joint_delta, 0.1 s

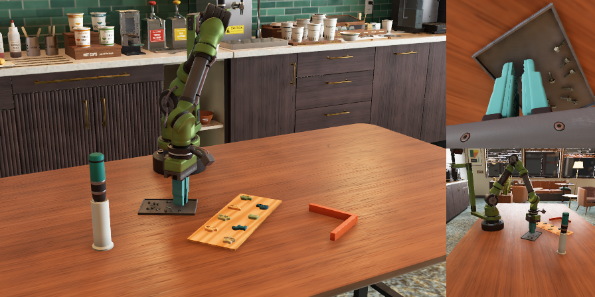R joints 22 31 -50 129 26 43 76, 120 -289 20, -4 0 -100, -10 -99 0, 11. Camera 664 -1599 605, -29 91 -30, 95 31 0

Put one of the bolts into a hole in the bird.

R508506509501512492494500
